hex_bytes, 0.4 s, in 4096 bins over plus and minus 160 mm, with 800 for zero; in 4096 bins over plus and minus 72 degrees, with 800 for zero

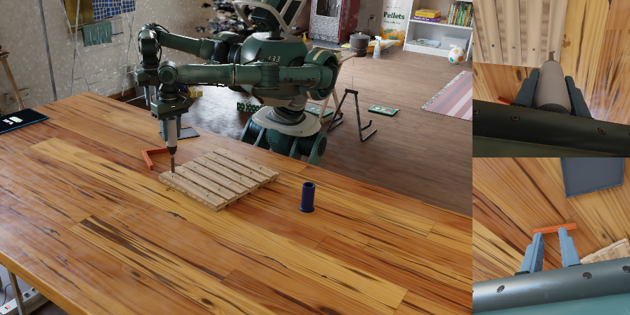R -302 648 1719, 1 100 0, 90 -1 43, 23. L -198 653 1430, 1 100 -1, -78 0 -63, 37. Base. Camera 1592, 1 45 89, 100 -2 0

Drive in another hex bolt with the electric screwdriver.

800800800800800800CA6811839860800800800FF2800800800
